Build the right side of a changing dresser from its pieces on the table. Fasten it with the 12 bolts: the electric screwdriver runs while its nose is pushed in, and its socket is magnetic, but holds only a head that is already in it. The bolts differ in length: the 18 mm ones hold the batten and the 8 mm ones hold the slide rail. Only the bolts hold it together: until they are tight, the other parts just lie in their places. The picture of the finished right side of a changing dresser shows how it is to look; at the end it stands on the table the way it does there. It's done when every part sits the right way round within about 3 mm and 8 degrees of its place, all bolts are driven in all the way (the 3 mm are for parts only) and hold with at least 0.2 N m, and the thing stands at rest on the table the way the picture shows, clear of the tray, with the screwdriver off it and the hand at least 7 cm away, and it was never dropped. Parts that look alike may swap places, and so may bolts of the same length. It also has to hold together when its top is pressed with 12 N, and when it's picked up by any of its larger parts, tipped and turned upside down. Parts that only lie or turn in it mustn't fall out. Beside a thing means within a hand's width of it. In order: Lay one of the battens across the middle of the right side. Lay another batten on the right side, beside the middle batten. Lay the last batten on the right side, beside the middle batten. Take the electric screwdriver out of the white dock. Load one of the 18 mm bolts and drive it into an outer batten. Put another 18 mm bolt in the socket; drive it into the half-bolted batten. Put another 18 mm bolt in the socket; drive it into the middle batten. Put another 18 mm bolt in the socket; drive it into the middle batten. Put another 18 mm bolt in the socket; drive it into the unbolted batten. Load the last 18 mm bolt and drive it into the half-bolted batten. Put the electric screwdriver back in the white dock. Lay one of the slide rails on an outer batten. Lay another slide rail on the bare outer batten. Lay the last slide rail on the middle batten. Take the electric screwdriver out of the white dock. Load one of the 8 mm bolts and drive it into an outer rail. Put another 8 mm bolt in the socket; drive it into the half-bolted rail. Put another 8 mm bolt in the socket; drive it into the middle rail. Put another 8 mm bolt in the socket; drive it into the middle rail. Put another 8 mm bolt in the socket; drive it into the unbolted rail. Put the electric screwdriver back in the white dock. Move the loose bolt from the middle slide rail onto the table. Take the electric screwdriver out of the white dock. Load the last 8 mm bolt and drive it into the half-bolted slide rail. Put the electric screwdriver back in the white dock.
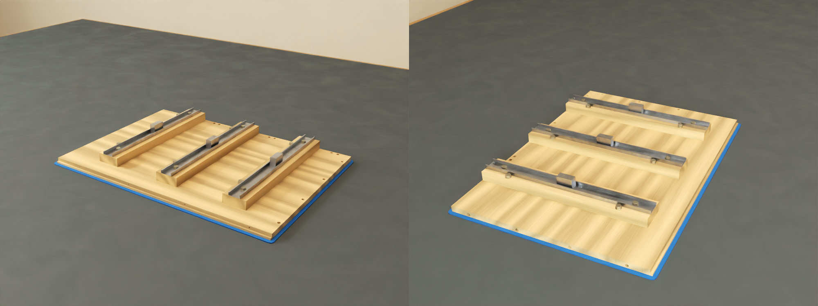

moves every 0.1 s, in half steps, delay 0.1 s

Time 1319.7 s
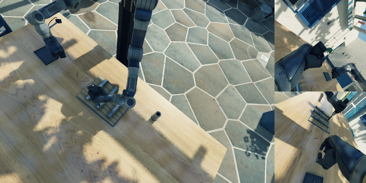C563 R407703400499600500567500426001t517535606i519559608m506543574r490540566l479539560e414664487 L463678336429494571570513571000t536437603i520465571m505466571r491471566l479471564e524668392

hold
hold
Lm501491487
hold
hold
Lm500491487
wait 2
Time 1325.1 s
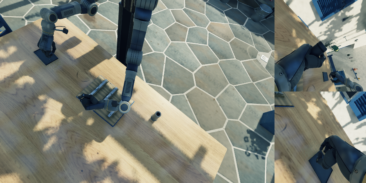C563 R390706403494600505467503406001t517535606i519559608m506543574r490540566l479539560e443671487 L454678322428488568569477569000t536437603i520465571m506466571r491470566l479471564e522663381

R470516506502562506500 L485488482510500492500m499491488
R472516506500558506500 L488474490502500495500
R477516506499552504500 L493464498r499487490
R481510507499540504500e457496499 L497458510492502496500i501492484
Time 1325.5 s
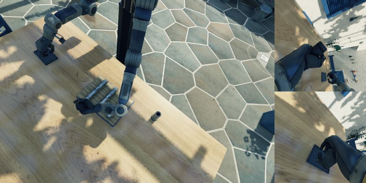C563 R383710404493599509428502431001t517535606i519559608m506543574r490540566l479539560e441671487 L450677317427487567566466566000t536437603i520465571m505466571r491470566l479471564e521660376

R487506505499524504500 L500460523483508495500
R493502505501512502500 L500472542470514494500
L501488555460520489500
L502500563451526488500m500491488e514508514
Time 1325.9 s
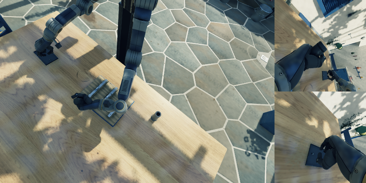C563 R380711405493599511415500448001t517535606i519559608m506543574r490540566l479539560e435671487 L449670322430497572569472566000t536437603i520465571m505466571r491471566l479471564e521662379

R501500502 L501506568447528487500
L501514572446528486500
L499516575443528484500
L500518577444528486500
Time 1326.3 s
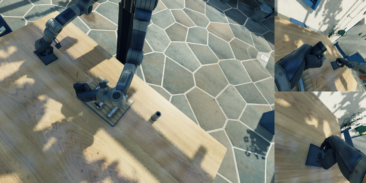C563 R380711405493599511415500448001t517535606i519559608m506543574r490540566l479539560e435671487 L450672335445528578579487560000t536437603i520465571m505466571r491471566l479471564e524665385

L501522578446528486500r498487491
L499524581446528486500
L500526583444528486500l500488481
L501528585444528486500m501491488
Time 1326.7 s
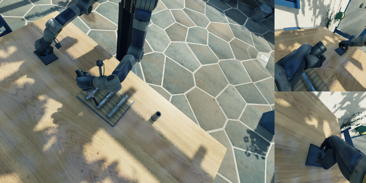C563 R380711405493599511415500448001t517535606i519559608m506543574r490540566l479539560e435671487 L451680353468569566591502542000t536437603i520465571m505466571r491471566l479471564e525669395

L500528587444528486500
L500530589444530486500
L504532592446532486500
L505534590452534492500
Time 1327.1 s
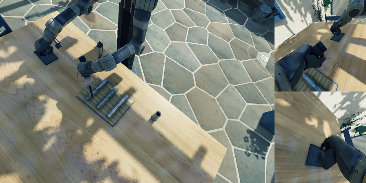C563 R380711405493599511415500448001t517535606i519559608m506543574r490540566l479539560e434671487 L452688372488593535598505520000t536437603i520465571m506466571r491471566l479471564e528671412

L505536590463536498500m500491488
L505536585481542507500
L506536581500548513500
L505536573517550517500l499488482
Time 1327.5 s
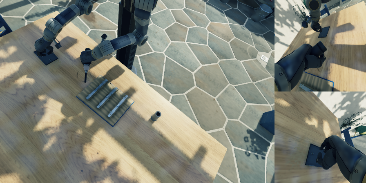C563 R380711405493599511415500448001t517535606i519559608m506543574r490540566l479539560e434671487 L453697390495599511599506489000t536437603i520465571m506466571r491471566l479471564e532670431

L505534566526552518500
L505532562528552520500
L505528562528552520500
L504524558528548518500
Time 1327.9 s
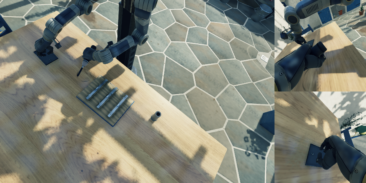C563 R380711405493599511415500448001t517535606i519559608m506543574r490540566l479539560e434671487 L453705407490595530586523454000t536437603i520465571m506466571r491471566l479471564e532670430

L503518554523542515500m499491488
L502512542515528512500
L503506526509516507500
L505502513
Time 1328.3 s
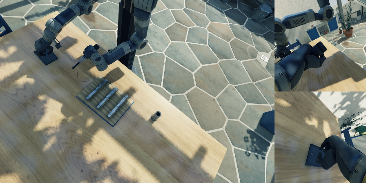C563 R380711405493599511415500448001t517535606i519559608m506543574r490540566l479539560e434671487 L453710419492587549565541436000t536437603i520465571m505466571r491471566l479471564e531671422

hold
Li502492485
hold
L500496500m500491488
L500496500499500503500r499487491
